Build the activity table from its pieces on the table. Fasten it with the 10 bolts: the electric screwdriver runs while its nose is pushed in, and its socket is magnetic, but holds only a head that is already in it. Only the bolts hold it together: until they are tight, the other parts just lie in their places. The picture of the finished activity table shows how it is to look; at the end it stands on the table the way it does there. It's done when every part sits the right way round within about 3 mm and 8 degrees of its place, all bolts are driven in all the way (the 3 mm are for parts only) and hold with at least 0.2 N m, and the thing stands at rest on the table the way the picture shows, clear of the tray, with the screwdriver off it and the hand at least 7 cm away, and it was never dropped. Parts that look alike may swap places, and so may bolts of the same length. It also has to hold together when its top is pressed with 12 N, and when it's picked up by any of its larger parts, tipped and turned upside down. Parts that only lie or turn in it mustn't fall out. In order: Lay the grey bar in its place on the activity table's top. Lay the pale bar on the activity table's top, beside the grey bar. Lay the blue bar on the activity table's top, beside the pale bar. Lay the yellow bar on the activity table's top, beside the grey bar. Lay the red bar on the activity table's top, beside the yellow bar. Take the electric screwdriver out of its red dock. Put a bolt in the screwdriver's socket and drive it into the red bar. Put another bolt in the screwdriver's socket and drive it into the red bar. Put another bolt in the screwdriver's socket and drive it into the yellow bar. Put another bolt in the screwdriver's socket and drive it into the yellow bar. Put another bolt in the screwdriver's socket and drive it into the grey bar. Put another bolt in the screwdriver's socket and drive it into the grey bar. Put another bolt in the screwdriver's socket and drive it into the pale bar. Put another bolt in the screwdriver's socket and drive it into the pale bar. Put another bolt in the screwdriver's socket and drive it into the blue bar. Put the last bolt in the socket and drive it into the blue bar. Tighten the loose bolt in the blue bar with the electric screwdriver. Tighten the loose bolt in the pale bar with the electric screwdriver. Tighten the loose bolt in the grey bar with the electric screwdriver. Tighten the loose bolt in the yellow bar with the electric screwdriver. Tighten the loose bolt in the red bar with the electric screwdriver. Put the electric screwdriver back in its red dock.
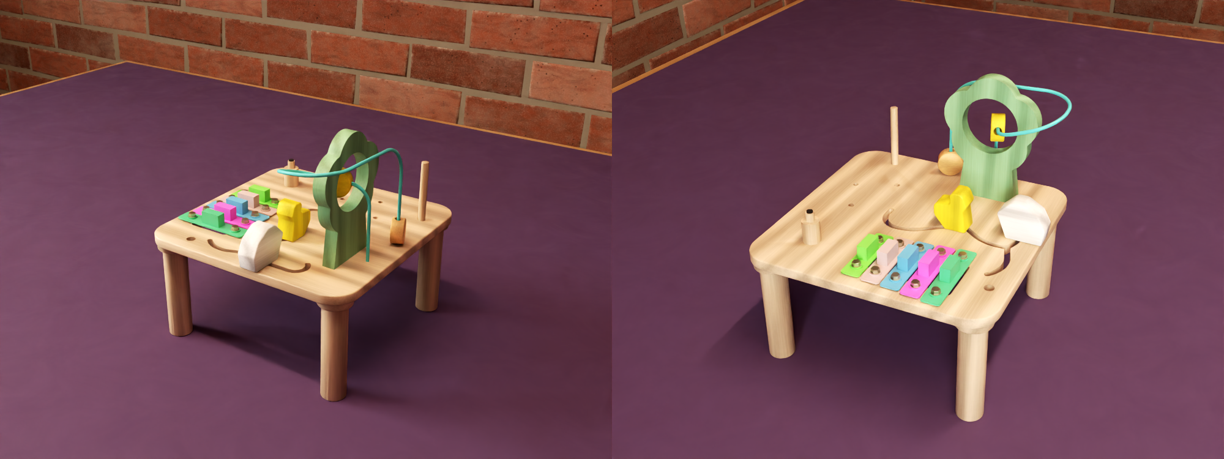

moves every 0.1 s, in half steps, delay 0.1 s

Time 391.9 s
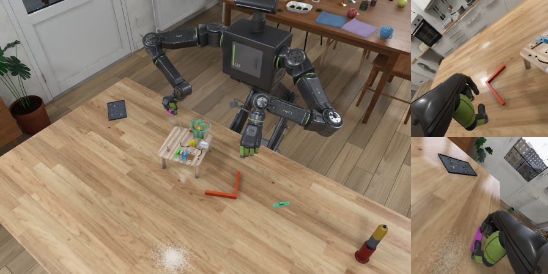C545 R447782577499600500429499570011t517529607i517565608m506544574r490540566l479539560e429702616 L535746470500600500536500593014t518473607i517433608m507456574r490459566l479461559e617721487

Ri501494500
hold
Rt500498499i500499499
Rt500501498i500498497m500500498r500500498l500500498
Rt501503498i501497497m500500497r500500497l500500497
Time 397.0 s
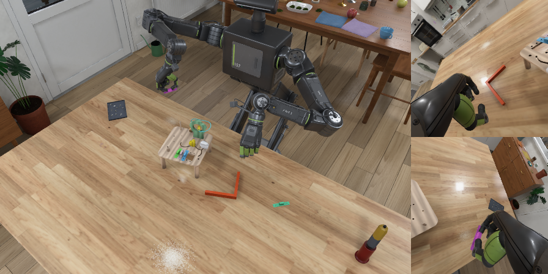C545 R455726548526596506404527490006t518532607i518560608m506545563r490543556l479542550e433673617 L535746470500600500536500593014t518473607i517433608m507456574r490459566l479461559e617721487

R534502402493464499500
R532506403491464500500e519500427
R529506402490466503500
R527504403490466503500e523516430
R528500405491466505500
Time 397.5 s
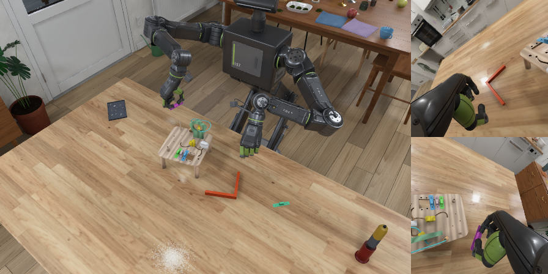C545 R463727521524597509413525457006t518532607i518560608m506545563r490543556l479542550e438673596 L535746470500600500536500593014t518473607i517433608m507456574r490459566l479461559e618720487

R531496401491464505500
R535496400489466505500
R535504401488466508500
R533512410488466508500
R526526427489468510500
